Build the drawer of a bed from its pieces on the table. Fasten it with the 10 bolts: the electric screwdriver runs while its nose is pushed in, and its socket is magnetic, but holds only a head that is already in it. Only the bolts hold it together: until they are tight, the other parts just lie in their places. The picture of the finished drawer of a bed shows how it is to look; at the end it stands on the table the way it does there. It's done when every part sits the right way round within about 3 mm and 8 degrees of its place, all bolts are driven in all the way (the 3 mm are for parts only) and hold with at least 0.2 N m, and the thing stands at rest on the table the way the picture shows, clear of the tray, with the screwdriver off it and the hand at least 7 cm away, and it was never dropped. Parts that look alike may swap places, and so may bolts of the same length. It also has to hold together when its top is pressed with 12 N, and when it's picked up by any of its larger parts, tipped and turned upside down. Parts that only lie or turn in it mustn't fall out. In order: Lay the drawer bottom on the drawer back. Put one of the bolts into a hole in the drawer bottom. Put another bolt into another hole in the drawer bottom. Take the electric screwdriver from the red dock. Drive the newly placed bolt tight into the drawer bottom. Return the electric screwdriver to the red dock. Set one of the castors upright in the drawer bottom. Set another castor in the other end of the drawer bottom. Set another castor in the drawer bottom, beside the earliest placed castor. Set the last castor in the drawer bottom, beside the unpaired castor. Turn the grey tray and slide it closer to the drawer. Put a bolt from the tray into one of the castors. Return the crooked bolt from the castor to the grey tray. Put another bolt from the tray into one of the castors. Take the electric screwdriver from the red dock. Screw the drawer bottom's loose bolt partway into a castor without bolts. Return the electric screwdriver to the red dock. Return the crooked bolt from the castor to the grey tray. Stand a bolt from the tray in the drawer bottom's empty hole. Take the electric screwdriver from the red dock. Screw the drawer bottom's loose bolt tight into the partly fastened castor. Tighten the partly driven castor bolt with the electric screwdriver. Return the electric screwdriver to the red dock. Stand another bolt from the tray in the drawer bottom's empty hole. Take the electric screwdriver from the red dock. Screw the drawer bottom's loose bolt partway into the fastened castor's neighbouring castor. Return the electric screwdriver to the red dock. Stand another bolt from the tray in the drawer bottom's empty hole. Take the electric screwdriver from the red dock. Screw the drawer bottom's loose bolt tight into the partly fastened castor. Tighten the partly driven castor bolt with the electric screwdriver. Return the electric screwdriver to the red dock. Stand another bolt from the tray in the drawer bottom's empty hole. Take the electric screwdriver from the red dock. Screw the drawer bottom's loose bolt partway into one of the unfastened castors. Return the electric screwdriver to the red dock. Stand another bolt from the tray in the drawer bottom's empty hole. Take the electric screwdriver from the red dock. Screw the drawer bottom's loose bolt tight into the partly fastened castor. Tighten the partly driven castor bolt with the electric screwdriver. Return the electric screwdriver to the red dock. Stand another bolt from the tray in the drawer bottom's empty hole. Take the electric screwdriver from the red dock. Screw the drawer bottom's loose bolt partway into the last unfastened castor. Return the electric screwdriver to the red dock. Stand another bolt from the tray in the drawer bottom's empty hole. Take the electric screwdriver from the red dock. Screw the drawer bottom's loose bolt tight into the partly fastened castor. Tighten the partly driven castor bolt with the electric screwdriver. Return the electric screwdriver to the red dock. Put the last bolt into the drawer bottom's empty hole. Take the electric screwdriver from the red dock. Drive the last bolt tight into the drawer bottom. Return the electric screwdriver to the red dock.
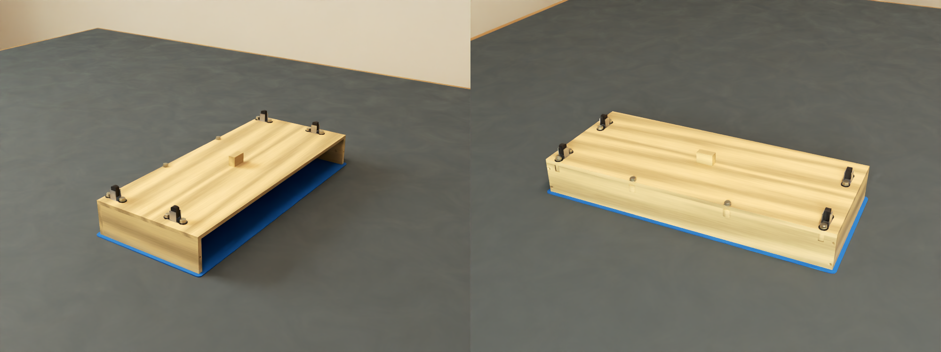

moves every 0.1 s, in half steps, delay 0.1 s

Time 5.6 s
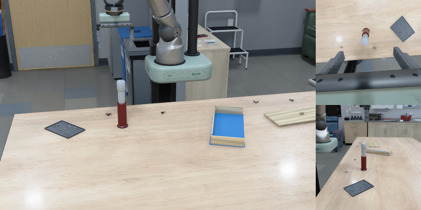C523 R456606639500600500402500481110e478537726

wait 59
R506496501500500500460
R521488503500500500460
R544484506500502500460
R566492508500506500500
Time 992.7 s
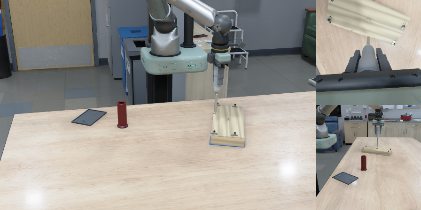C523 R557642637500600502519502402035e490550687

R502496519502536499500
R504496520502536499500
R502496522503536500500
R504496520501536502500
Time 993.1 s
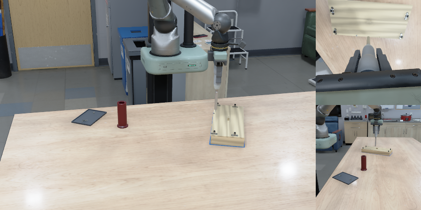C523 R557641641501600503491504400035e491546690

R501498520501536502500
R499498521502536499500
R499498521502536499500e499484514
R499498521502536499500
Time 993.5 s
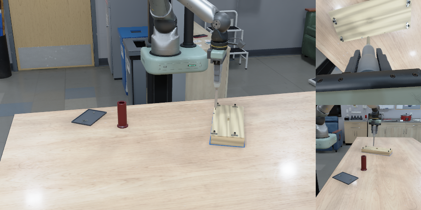C523 R557641646502600504463504407035e492541693

R501498520502536499500
R499498521503536500500
R501498523503536500500
R499500521502536499500
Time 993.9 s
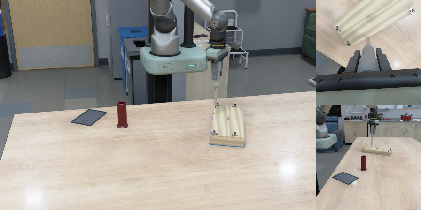C523 R558641651504600505439506421035e493537697

R498500523502536499500
R498500523502536499500
R501500523502534499500
R501500523502536499500e504484520
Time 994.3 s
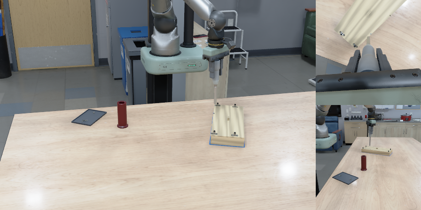C523 R557641656506600504420507441035e495533702

R498500523500536500500
R496500524500536500500
R499498524500536497500
R502498524500536497500
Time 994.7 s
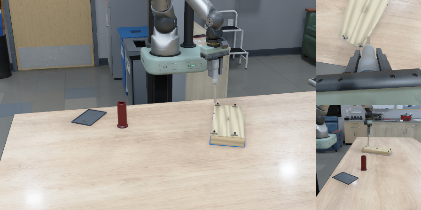C523 R557642661508600502406508466035e497528707

R499500524502536499500
R499502524502536499500
R500500526499536498500
R502500527499534498500
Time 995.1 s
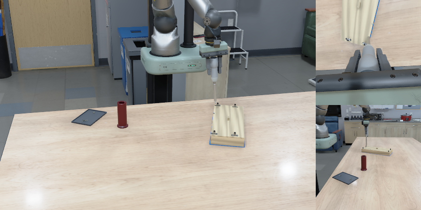C523 R557642666510600500401510493035e500524713

R502504527502530499500
R501508523502526499500e507492512
R501512520500518500500
R501516517500508500500
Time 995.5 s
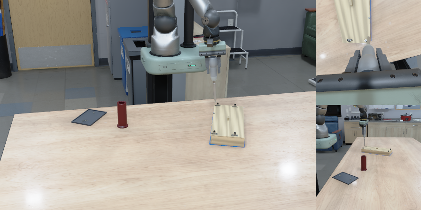C523 R557644672511599498402511515035e503522716

R500512510500504500500
R501504504
hold
hold
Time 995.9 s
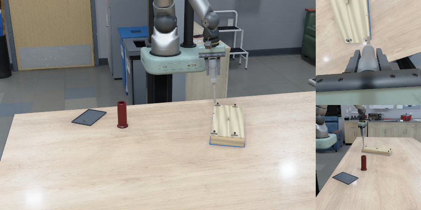C523 R558646674510599497402511518035e504522716

hold
hold
hold
hold
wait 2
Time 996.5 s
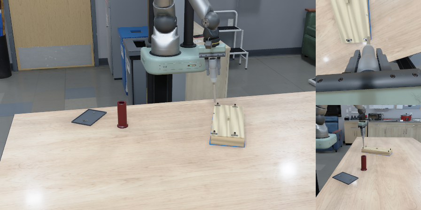C523 R558646674510599497402511518035e504522716

hold
hold
hold
hold
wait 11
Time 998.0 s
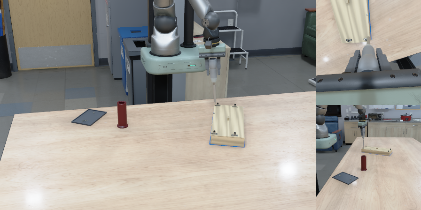C523 R558646674510599497402511518035e504522716

hold
hold
hold
hold
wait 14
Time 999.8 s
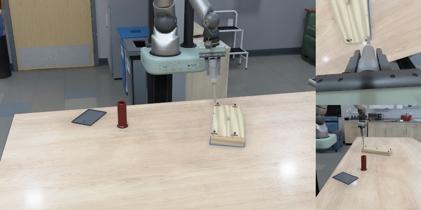C523 R558646674510599497402511518035e504522716

hold
hold
hold
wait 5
R500500503
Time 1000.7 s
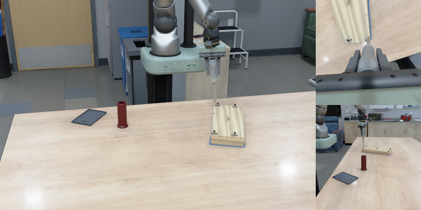C523 R558646674510599497402511518035e504522716

R502504509
R503508513
R504508515
R503508513
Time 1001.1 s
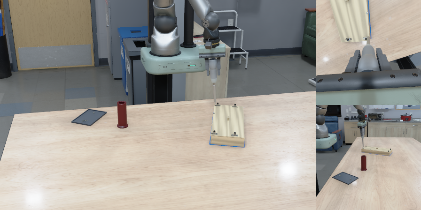C523 R558647676510599497402511518035e505522716

R501506507
R501504502
hold
R500500500
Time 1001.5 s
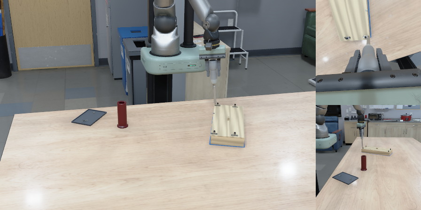C523 R558649677510599498402511517035e505522716

R500502500
R501502502
R501504502
hold
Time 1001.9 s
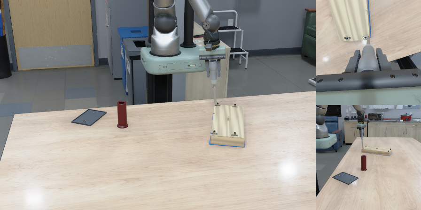C523 R559649677510599498402511518035e506522715

R500502500
hold
hold
hold
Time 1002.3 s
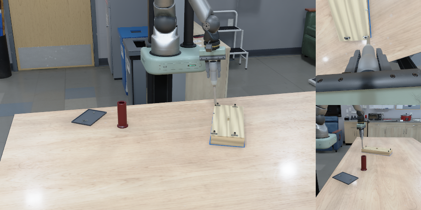C523 R559650677510599497402511518035e506523715

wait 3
R499498498
R497500497
hold
R497502500
R498502501
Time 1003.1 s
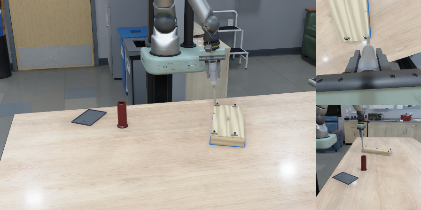C523 R558650677510599497402511518035e506523714

R501502502
hold
hold
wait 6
R503502497
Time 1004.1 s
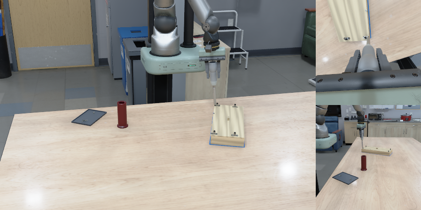C523 R558651677510599497402511517035e506523714

hold
R503502500
R501500504
R497500503
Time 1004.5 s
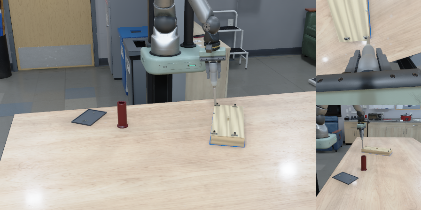C523 R559651677510599497402510517035e506523714

R497500500
R500500497
R502500496
R502500499
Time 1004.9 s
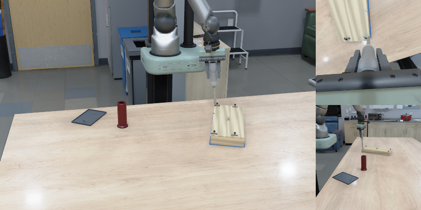C523 R559651677510599498402511518035e506523714

hold
R503500500500500503500
R507500499501500507500
R512498498500500510500
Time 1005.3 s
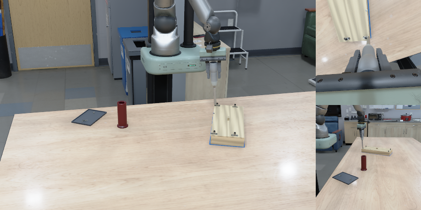C523 R559651677508600498402508517035e508524713

R512498498502500512500
R510500497500500510500
R509500498501500507500
R504500499501500504500
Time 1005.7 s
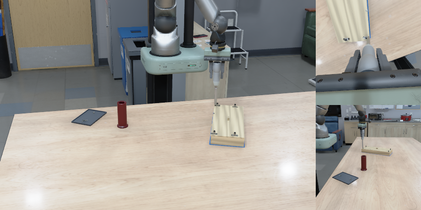C523 R562651676501600499402501518035e512525712

hold
hold
R500500500
hold
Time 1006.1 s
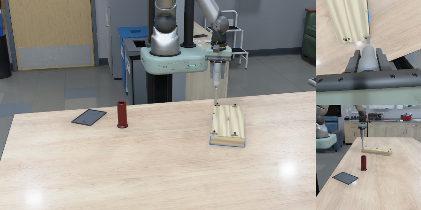C523 R562651676500600499402500517035e512525712

hold
hold
hold
R498502501
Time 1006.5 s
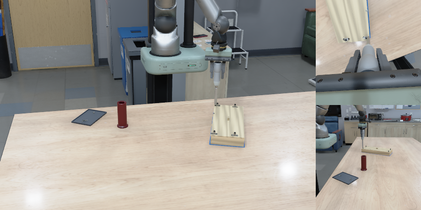C523 R562651676500600499402500517035e512525712

R498504501
R497506500
R499506498
R500508500
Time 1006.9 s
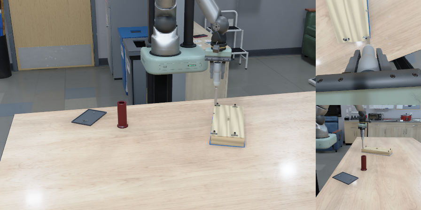C523 R562651676501600499402501517035e512525712

hold
hold
hold
R500506500
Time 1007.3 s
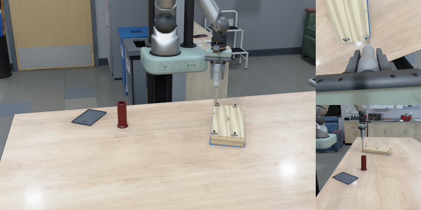C523 R562651676500600499402500517035e513525711

hold
R499506498
hold
hold
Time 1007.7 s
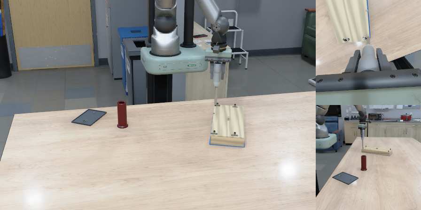C523 R562652676500600500402500517035e512525711

hold
hold
R500506500
hold
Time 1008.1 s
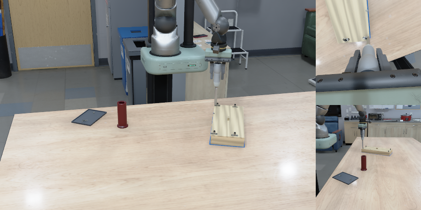C523 R562652676500600500402500517035e512525711

hold
hold
R500506500
hold
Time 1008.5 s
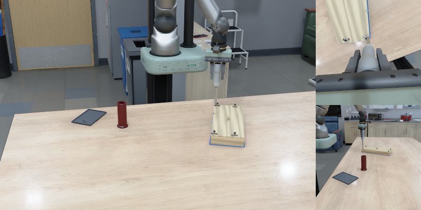C523 R562652676500600500402500517035e513525711

R499506498
hold
R499506498
hold
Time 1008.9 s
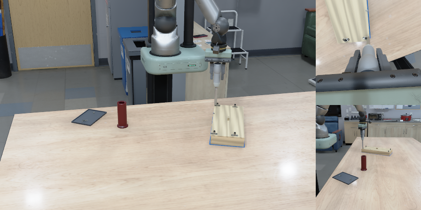C523 R562652676500600500402500517035e512525711

hold
hold
R498506501
hold
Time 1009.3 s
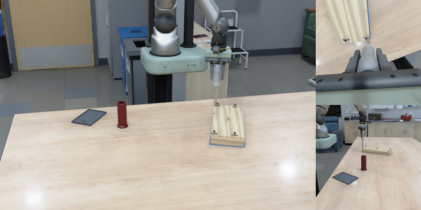C523 R562652676500600500402501517035e513525711

hold
hold
hold
hold
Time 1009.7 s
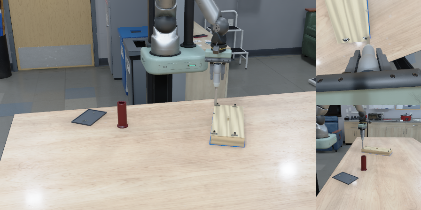C523 R562652676500600499402501517035e513525711

R500506500
hold
hold
hold
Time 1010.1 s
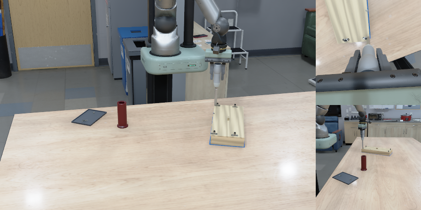C523 R562652676500600499402500517035e513525711

R497506500
hold
R499506498
hold
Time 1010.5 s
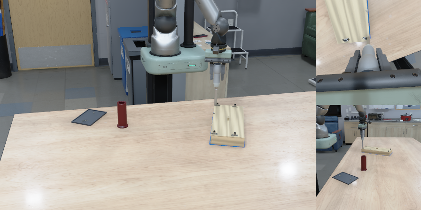C523 R562653676500600499401501516035e513526710

hold
hold
hold
hold
